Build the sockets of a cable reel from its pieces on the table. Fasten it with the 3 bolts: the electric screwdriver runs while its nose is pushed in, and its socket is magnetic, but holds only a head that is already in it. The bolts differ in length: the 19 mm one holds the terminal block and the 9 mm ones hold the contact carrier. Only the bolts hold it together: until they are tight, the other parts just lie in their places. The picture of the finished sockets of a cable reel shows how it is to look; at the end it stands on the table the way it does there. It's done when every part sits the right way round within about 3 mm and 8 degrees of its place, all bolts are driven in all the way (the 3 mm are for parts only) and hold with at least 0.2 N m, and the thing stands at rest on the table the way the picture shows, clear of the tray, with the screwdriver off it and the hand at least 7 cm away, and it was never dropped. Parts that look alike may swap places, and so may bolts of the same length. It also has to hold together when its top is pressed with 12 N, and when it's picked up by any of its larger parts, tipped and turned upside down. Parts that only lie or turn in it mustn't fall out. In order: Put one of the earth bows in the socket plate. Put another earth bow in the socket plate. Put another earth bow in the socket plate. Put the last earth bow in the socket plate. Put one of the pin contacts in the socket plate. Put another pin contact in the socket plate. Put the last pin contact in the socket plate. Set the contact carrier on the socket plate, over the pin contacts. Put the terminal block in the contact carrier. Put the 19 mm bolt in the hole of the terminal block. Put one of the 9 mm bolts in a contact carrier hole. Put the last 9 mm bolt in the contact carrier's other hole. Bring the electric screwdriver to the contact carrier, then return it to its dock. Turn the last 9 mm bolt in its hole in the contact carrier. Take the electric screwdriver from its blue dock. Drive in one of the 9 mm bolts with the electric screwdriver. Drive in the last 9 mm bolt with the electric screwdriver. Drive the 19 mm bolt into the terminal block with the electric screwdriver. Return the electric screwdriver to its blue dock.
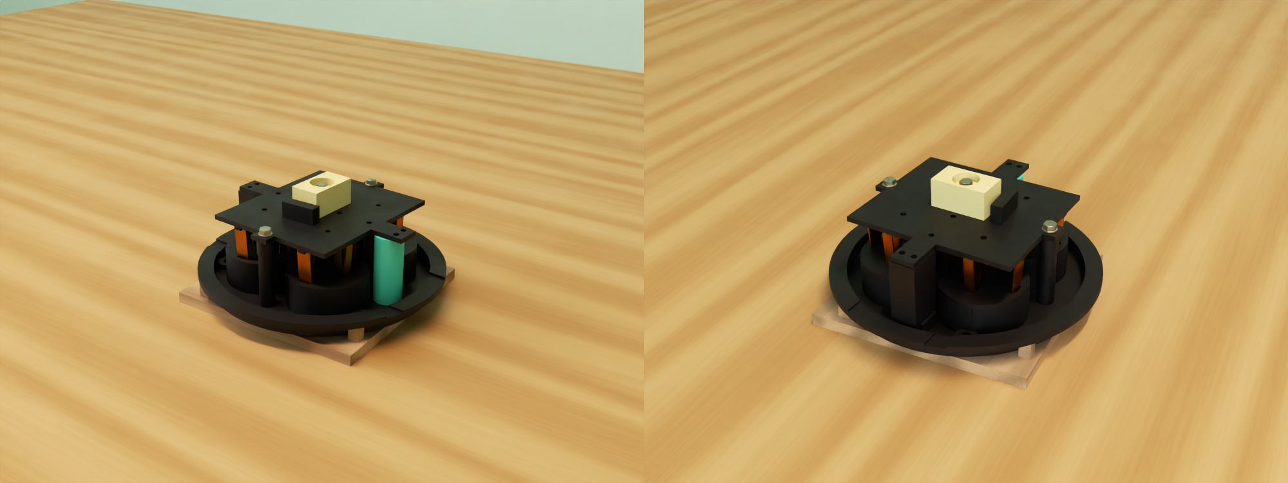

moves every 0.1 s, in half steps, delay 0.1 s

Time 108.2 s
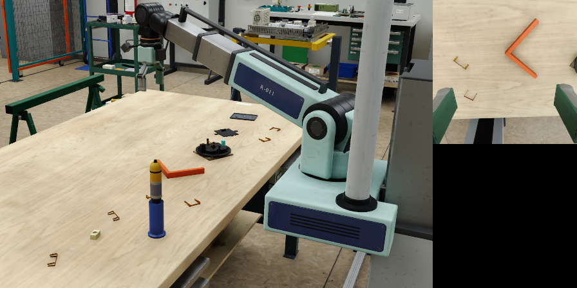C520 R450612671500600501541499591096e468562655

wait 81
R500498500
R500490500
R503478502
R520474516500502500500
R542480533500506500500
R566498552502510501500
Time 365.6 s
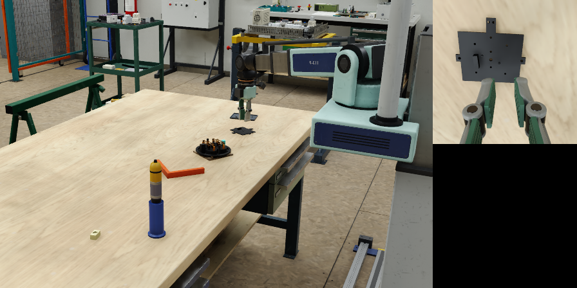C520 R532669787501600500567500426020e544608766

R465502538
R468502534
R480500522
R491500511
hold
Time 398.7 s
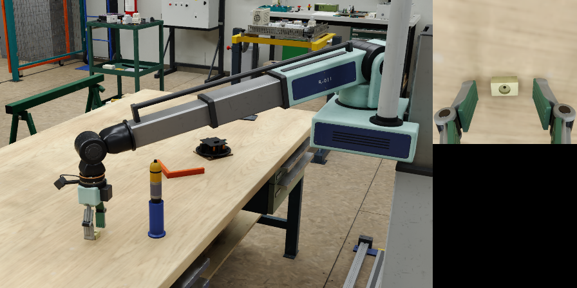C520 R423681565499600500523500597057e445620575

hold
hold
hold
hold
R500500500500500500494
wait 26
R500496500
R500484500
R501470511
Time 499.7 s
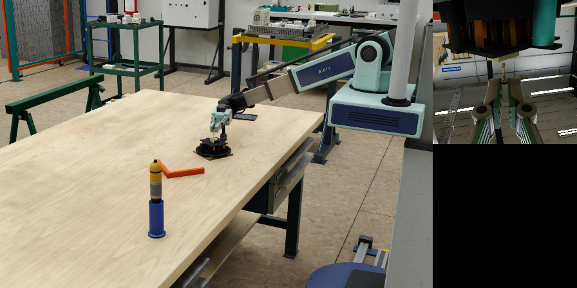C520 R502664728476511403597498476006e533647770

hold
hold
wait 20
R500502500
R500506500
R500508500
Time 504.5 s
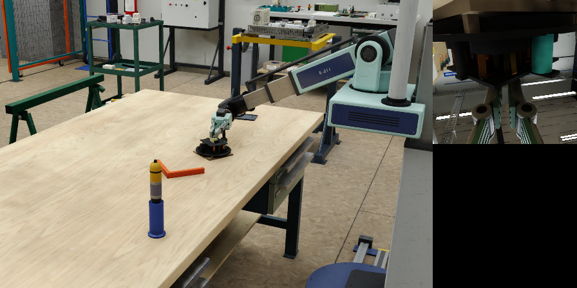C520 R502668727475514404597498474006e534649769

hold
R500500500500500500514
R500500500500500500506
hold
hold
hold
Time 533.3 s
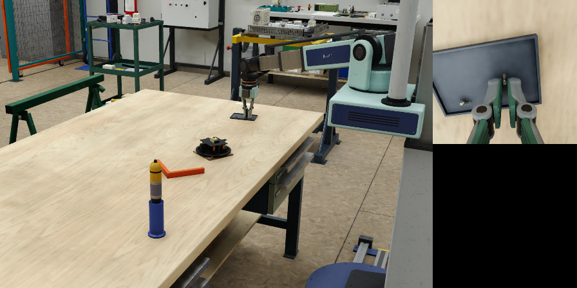C520 R540683839501600500592499461006e553619819

R489466476492498504500
R478460450482498506500
R466464420471496511500
R458474401464496513500
R453482389460496515500
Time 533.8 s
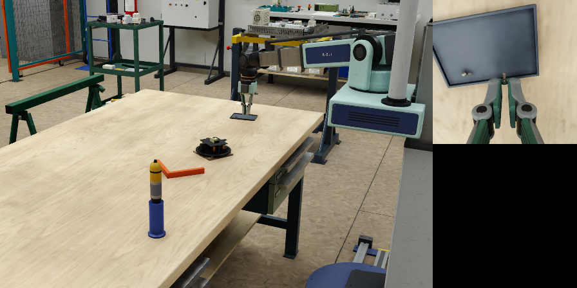C520 R536676830497599490593499463006e552614815

R451484385460496515500
R451486385458496515500
R451486385458496515500
R451486385458496515500
R449484384458496515500
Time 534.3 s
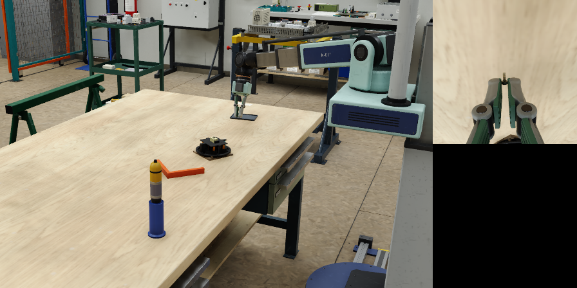C520 R525673805488591462594498466006e547615808

R452484383459496513500
R451484385459496513500
R451484385457496512500
R451484385456496514500
R450486386457496512500
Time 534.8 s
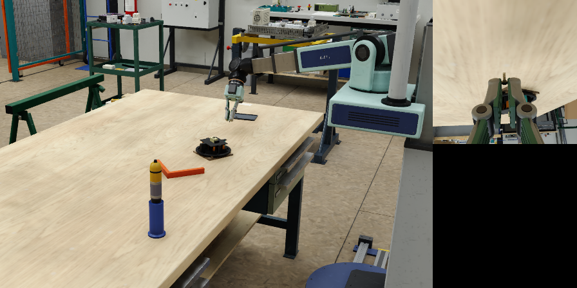C520 R515669781481575436595498469006e542621799

R450484386457496512500
R451484388457496512500
R451484388457498512500
R453484389459498511500
R453484389459498511500
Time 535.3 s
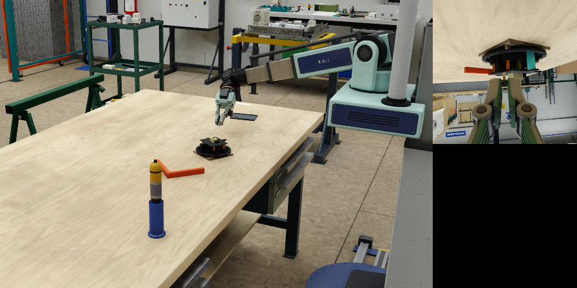C520 R505666756478550416596497473006e534630787

R457486397461498510500
R461492408465498508500
R472502435475498506500
R484512462
R492512484493500502500
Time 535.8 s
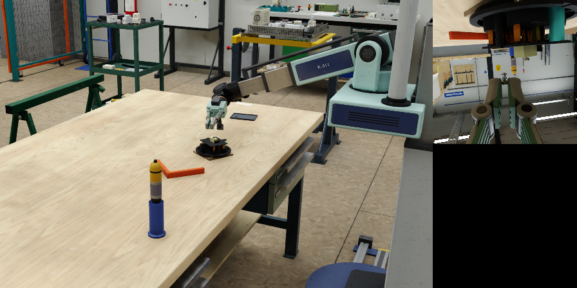C520 R497664737477527406597497476006e528640777

hold
hold
hold
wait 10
R500508500
R502518501
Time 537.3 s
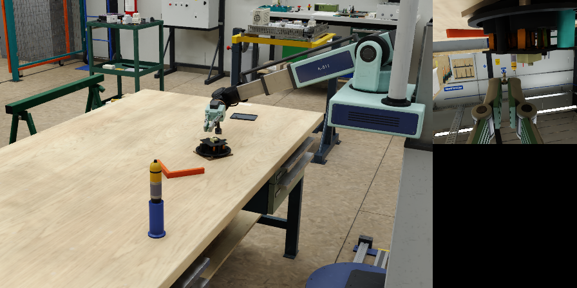C520 R496665736477525406597497475006e528641776

R502528501503500500500
R502524501
hold
hold
hold
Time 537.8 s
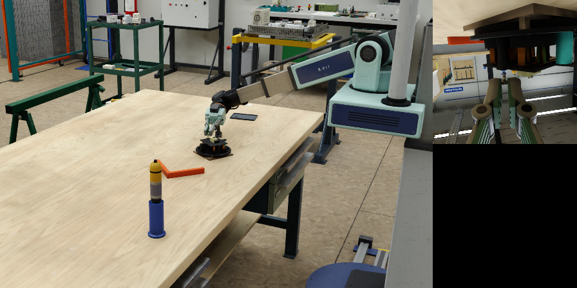C520 R496669736477526406597497475006e528644776

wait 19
R500502500
R500506500
R500508500
hold
hold
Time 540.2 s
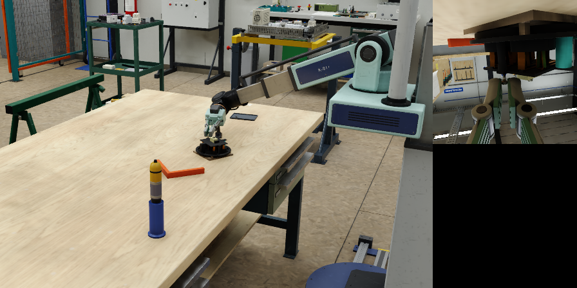C520 R496670736477526406597497475006e528645777

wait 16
R500502500
R500504500498500499500
R499506502497500498500
hold
hold
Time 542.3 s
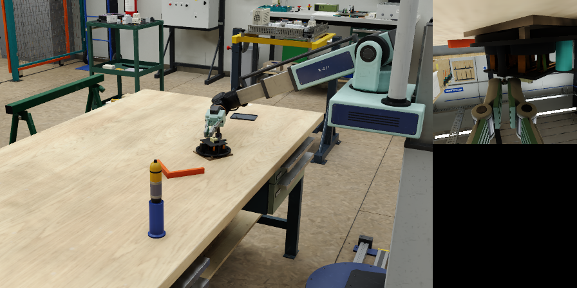C520 R496671736477525406597496475006e527646777

hold
hold
hold
hold
R500500500500500500514
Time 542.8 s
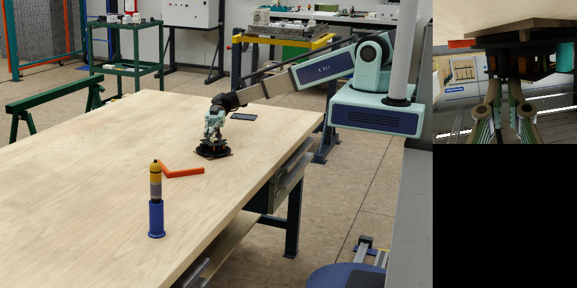C520 R496671736477525406597496476006e527646777

R500500500500500500506
hold
hold
hold
hold
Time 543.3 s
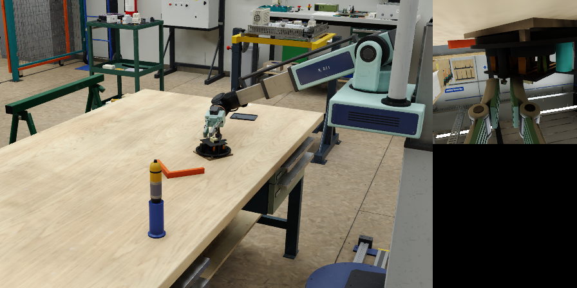C520 R496671736477525406597496476012e527646777

hold
hold
hold
hold
hold
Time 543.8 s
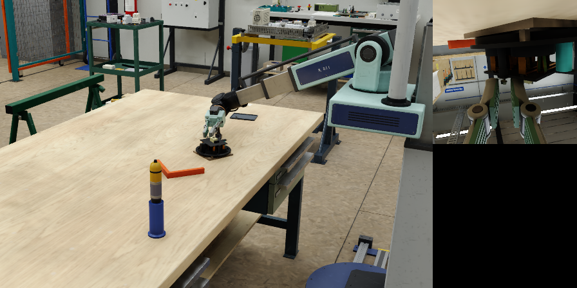C520 R496671736477525406597496476012e527646777

hold
hold
hold
hold
hold
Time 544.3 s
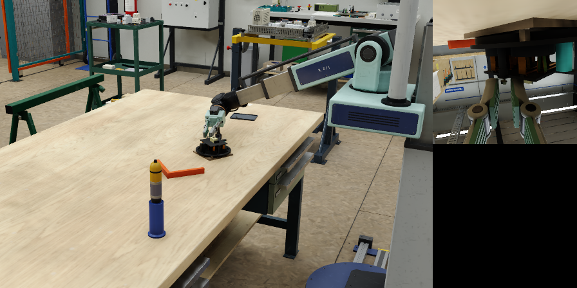C520 R496671736477525406597496476012e527646777

hold
hold
hold
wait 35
R500496500
R500484500
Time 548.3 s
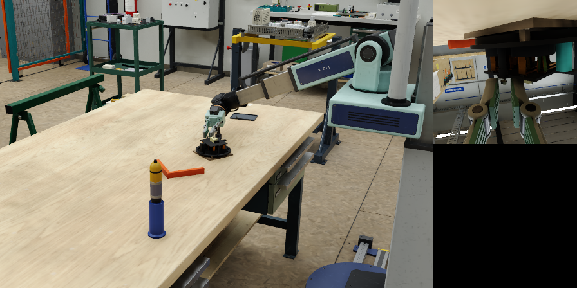C520 R496671736477525406597496476012e527646777

R502472504504500498500
R508464519518498496500
R513466538533496493500
R519476556549492490500
R522488566560492486500
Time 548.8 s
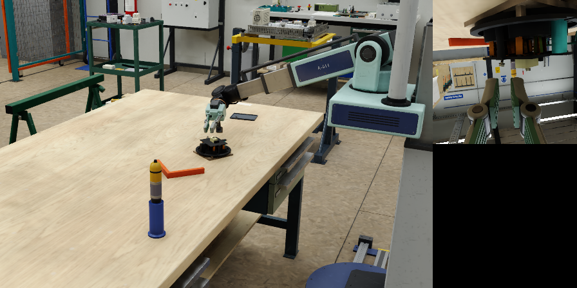C520 R497666740479537409597496476012e528633779

R523498571565490485500
R525502575567488486500
R525504581566482488500
R528504584563476491488
R529504586561468494500
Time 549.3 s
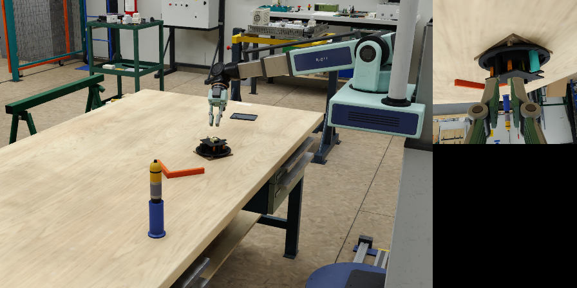C520 R503665756492575435599496484012e527615779

R529502586558464497500
R529502586557458499500
R529502586554454502500
R529502586549450506500
R527502585547448509500
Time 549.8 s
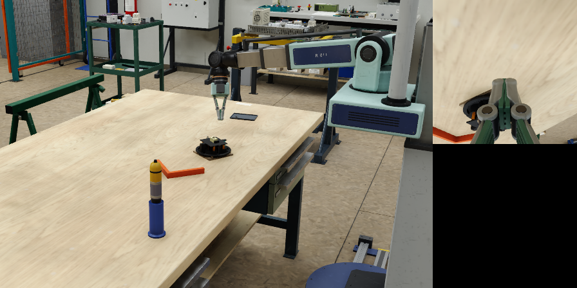C520 R509665775506596471599497511000e526606777

R527502585544446512500
R526502584543446513500
R526500584540444517500
R525500581535442520500
R525500578531440522500
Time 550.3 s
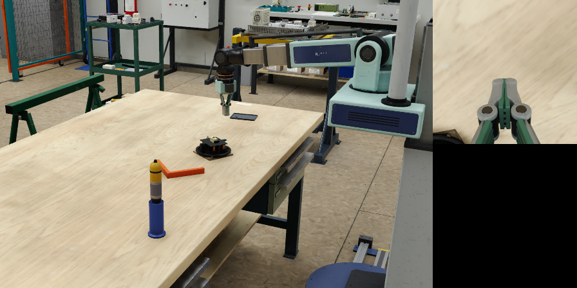C520 R514665793501600503588498548000e535604777

R525500578528440522500
R522498576527440524500
R523498574523440526500
R523498571519438525500
R521500570514438524500
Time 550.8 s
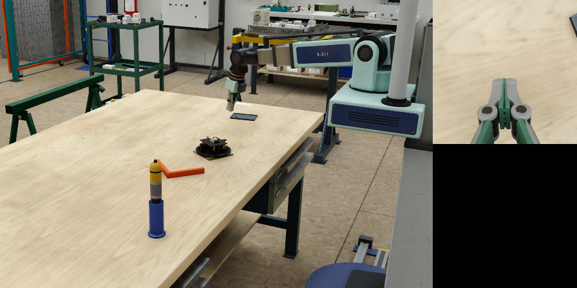C520 R519665809478596518559498581000e551606784

R521500567511436521500
R519498566508436522500
R519498563505434519500
R519498560503434515500
R517500556501432511500
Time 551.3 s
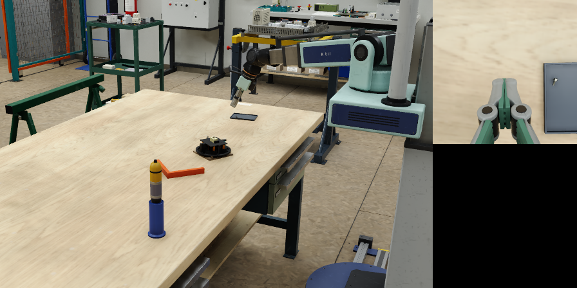C520 R523665823457590508516499599000e563609801

R516500554500432510500
R518500552499430507500
R519500550499430504500
R520500549498430503500
R518502548498430503500
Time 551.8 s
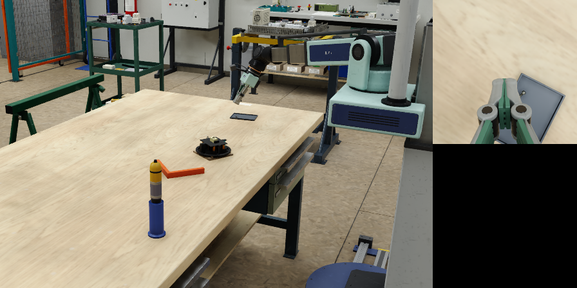C520 R527665835454587485466498594000e565610824

R518506545499434502500
R515510540499444502500
R510518526499462502500
R506520515
R502516504500492500500
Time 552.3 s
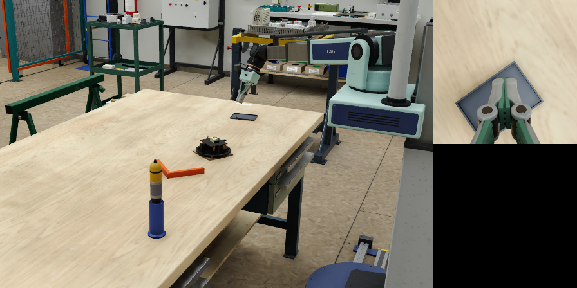C520 R530667843462586466432499573000e563614841

hold
hold
hold
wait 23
R497504498
R494510495500502500500
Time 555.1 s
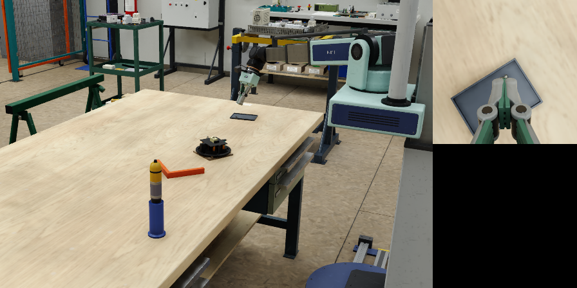C520 R530668843463586466430499572000e562614841

R487518487500504500500
R484526482500506500500
R479534478500508500500
R478540480500510500500
R482544484
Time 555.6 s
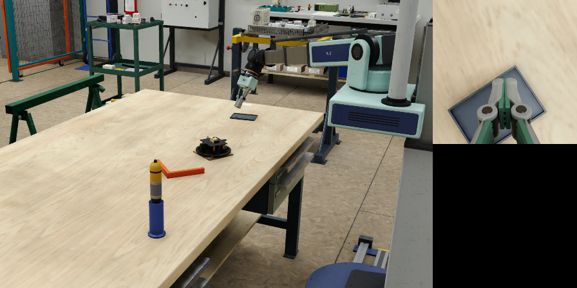C520 R527673840462586467433499574000e560619837

R489542489
R494534495500502500500
R497524498
R502514501
R505506504
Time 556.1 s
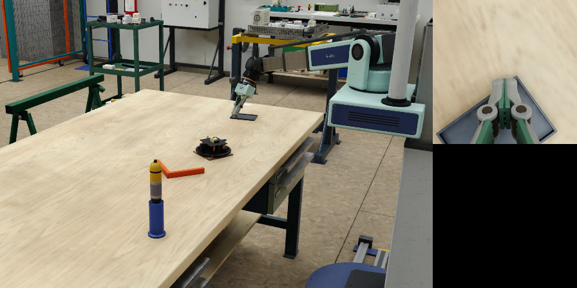C520 R525681838461586468435499576000e559625835

R511502509
R514502511
R517500514
R516500515
R513500513
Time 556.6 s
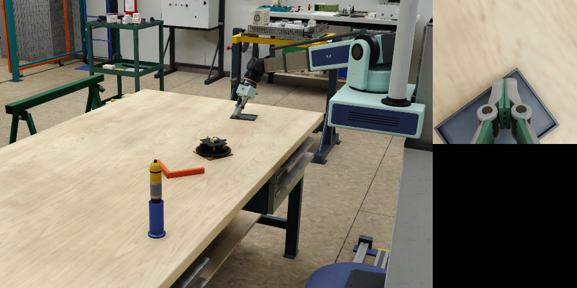C520 R527681840461586468435499576000e561626837

R510498510
R505490504
R503480502
R508472506
R517466514
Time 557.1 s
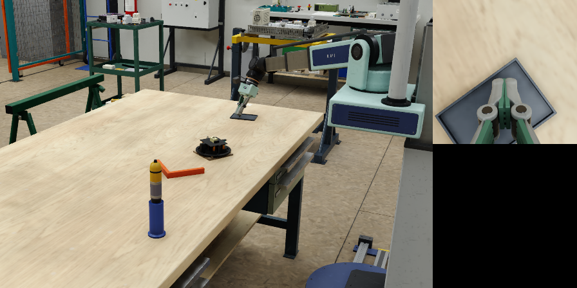C520 R529679841461586468435499576000e563623839

R521470519
R521478519
R513488513
hold
hold
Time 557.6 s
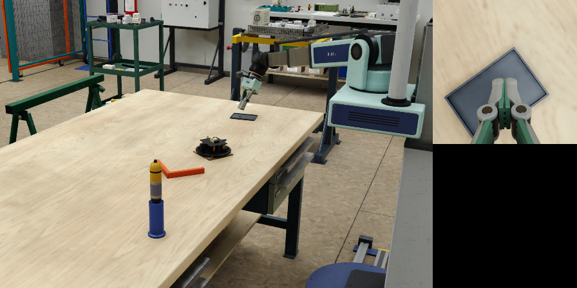C520 R532674845461586468435499576000e566619841

hold
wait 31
R500498500502494497500
R500498500505486494500
R498494499510472490500
R497494498513462487514
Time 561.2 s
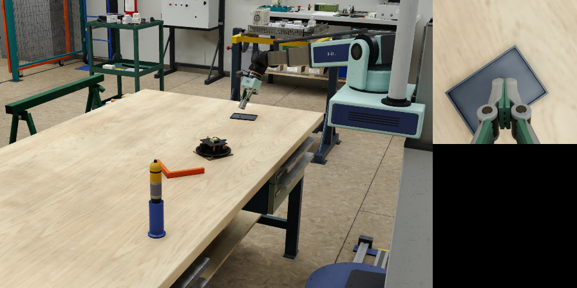C520 R533674845466588468430499571000e563618841

R494492498517452485512
R494490498522444485500
R496488499524442486500
R494488498526440487500
R496488499527440488500
